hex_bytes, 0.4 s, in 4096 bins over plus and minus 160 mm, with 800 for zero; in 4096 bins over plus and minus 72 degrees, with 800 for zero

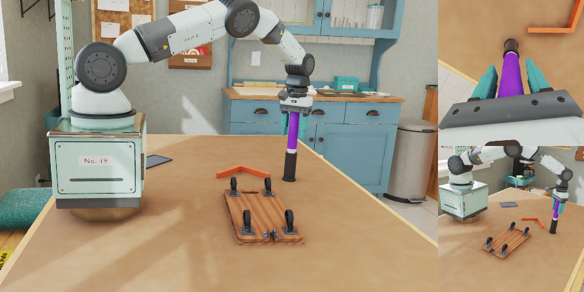R 259 289 1279, 0 100 -1, -87 0 50, 54. Camera 453, 1 26 97, 100 -4 0

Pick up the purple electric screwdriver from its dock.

801805809800800800DAB
